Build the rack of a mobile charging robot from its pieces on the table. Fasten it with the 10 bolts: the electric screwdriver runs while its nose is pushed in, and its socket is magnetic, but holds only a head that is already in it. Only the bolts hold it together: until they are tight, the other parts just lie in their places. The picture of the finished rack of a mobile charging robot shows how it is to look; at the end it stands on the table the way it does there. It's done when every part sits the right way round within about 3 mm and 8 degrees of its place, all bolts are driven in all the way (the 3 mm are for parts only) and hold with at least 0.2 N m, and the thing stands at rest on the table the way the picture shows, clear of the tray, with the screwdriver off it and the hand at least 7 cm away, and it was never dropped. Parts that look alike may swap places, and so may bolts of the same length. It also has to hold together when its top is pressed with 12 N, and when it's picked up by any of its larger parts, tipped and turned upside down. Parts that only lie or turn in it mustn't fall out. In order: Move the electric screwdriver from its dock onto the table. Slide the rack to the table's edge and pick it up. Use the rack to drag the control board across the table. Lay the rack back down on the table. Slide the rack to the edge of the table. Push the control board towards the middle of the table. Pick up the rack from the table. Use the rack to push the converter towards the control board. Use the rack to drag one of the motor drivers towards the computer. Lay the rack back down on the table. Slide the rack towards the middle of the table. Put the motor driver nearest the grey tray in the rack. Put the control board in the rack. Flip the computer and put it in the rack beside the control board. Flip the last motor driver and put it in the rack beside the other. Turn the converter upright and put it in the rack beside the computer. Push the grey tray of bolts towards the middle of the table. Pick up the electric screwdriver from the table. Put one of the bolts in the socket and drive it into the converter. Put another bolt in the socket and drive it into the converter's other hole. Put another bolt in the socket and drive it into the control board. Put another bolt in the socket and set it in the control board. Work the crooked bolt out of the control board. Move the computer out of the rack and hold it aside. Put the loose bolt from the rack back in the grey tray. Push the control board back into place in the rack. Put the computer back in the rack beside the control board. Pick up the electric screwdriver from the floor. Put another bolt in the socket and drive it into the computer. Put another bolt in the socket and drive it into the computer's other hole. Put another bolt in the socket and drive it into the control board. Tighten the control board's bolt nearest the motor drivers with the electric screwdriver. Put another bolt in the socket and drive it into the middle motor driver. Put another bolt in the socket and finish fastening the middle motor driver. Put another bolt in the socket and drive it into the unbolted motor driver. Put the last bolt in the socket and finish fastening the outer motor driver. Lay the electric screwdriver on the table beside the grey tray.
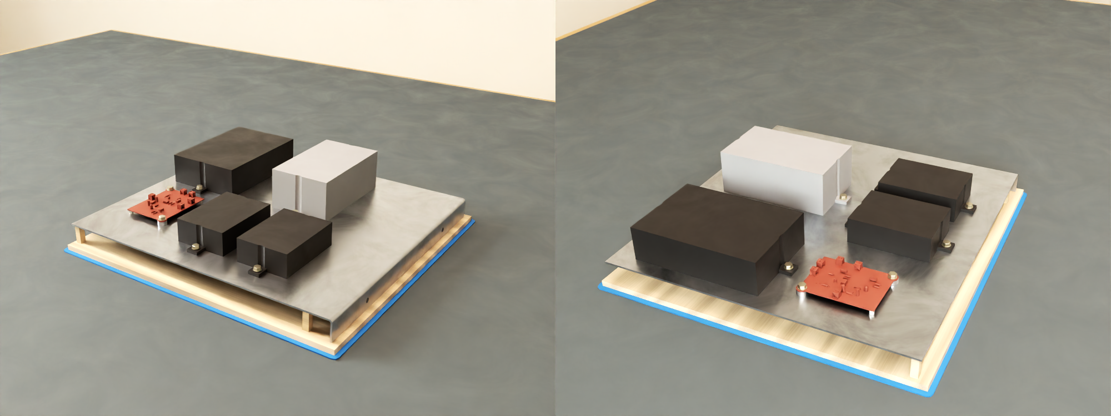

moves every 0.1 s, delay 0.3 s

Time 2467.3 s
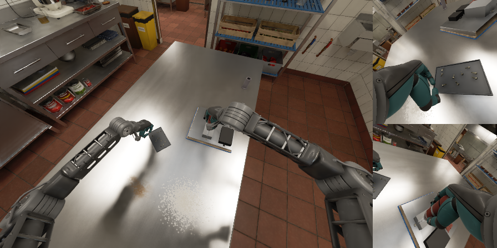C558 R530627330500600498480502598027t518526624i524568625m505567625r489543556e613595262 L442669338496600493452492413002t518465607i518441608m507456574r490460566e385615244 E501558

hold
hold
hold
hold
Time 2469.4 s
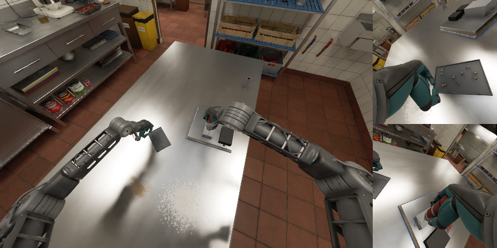C558 R530627330500600497480503598027t515526624i524567625m506568625r489543556e612595262 L442669338496600493452492413002t518465607i518441608m507456574r490460566e385615244 E501558

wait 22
Rt503531488
hold
hold
hold
hold
hold
hold
hold
hold
hold
Rt504531488
hold
hold
hold
hold
Rt503531488
hold
hold
hold
hold
hold
hold
hold
hold
hold
hold
hold
hold
hold
hold
hold
hold
hold
hold
Rm500486495
hold
hold
hold
hold
hold
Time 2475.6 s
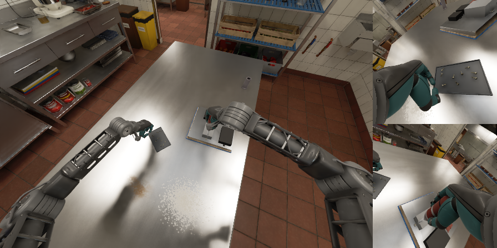C558 R530627330500600497480503598027t515526624i524567625m506568626r489543556e612595262 L442669338496600493452492413002t518465607i518441608m507456574r490460566e385615244 E501558

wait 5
Rt502531488
hold
hold
hold
Rt504531488
hold
hold
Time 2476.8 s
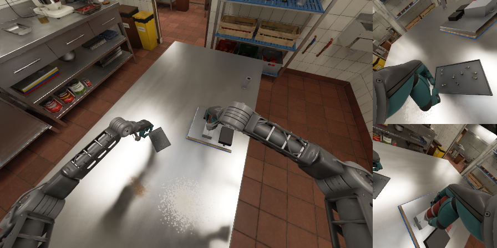C558 R530627330500600497480503598027t514526624i524567625m506568626r489543556e612595262 L442669338496600493452492413002t518465607i518441608m507456574r490460566e385615244 E501558

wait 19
Rm499485494
hold
Rm500485494
hold
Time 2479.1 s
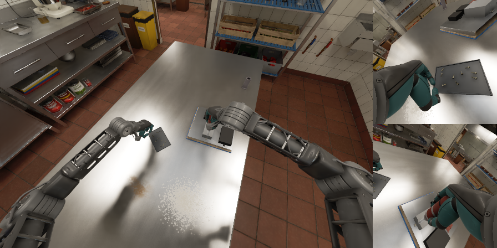C558 R530627330500600497480503598027t515526624i524567625m506568626r489543556e612595262 L442669338496600493452492413002t518465607i518441608m507456574r490460566e385615244 E501558

hold
hold
hold
Rt504531488
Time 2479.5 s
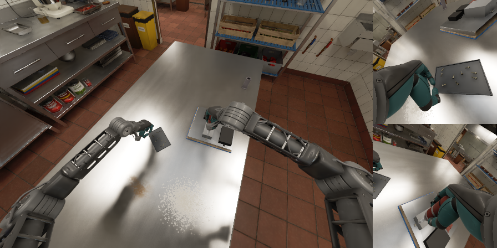C558 R530627330500600497480503598027t515526624i524567625m506568626r489543556e612595262 L442669338496600493452492413002t518465607i518441608m507456574r490460566e385615244 E501558

hold
hold
hold
L500500501501499500500
L501500502504497498500
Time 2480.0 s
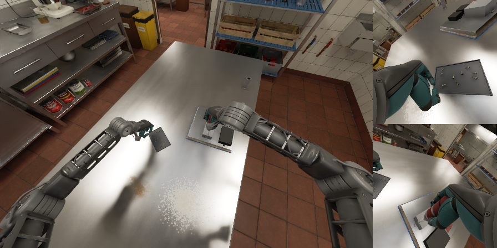C558 R530627330500600497480503598027t515526624i524567625m506568626r489543556e612595262 L442669338496600493452492413002t518465607i518441608m507456574r490460566e385615244 E501558

L502500503506496497500
L502500503506496497500
L501500503505497497500
L501500502503498498500
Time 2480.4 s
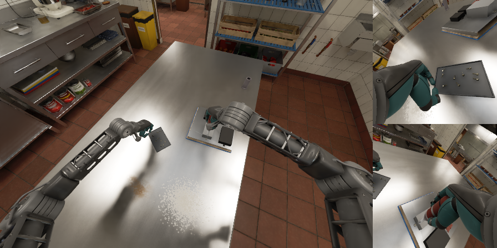C558 R530627330500600497480503598027t515526624i524567625m506568626r489543556e612595262 L442669339498600496454495411002t518465607i518441608m507456574r490460566e384616243 E501558

hold
hold
L500500500
hold
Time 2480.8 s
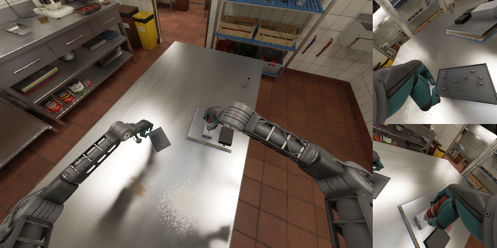C558 R530627330500600497480503598027t515526624i524567625m506568626r489543556e612595262 L443669340501600501457502410002t518465607i518441608m507456574r490460566e384617241 E501558

hold
hold
hold
hold
hold
hold
hold
hold
Rt503531488
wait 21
Rt502531488
hold
hold
hold
hold
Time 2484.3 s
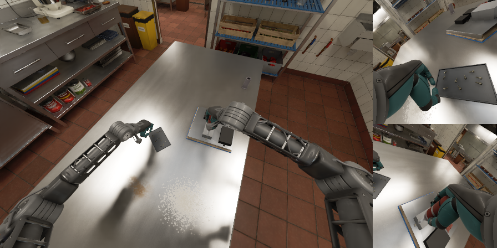C558 R530627330500600497480503598027t515526624i524567625m506568626r489543556e612595262 L443669340501600502457502410002t518465607i518441608m507456574r490460566e384617241 E501558

Rt503531488
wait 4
Rt504531488
hold
L501501500500499500500
L505507498500496500500
L509513496500492500500
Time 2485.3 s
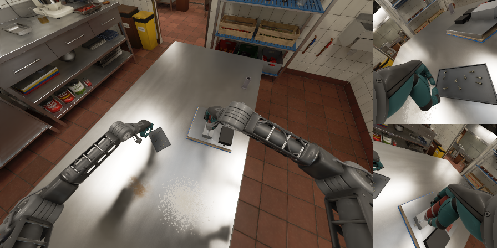C558 R530627330500600497480503598027t514526624i524567625m506568626r489543556e612595262 L443669340501600502457502410002t518465607i518441608m507456574r490460566e384617241 E501558

L511516494500491500500
L509516495500492500500
L505514498500495501500
L502512500
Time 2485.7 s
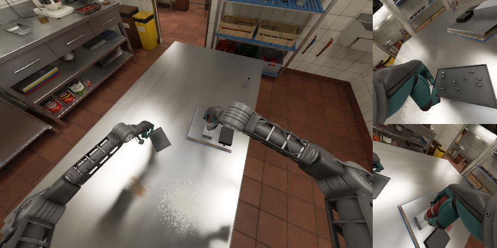C558 R530627330500600497480503598027t515526624i524567625m506568626r489543556e613595262 L444672339501600502463502407002t518465607i518441608m507456574r490460566e385619240 E501558

L500507500
hold
hold
hold
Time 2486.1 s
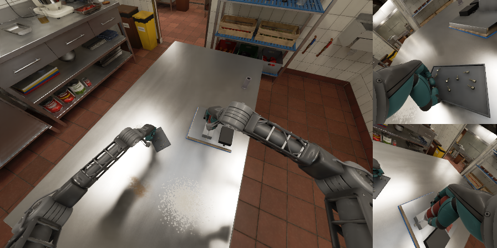C558 R530627330500600497480503598027t515526624i524567625m506568626r489543556e612595262 L447678338500600501470501405002t518465607i518441608m507456574r490460566e388623239 E501558

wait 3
L500501500t500495500i501505500
L500500500
L500499500i501505500
Lt500497500i500505500
hold
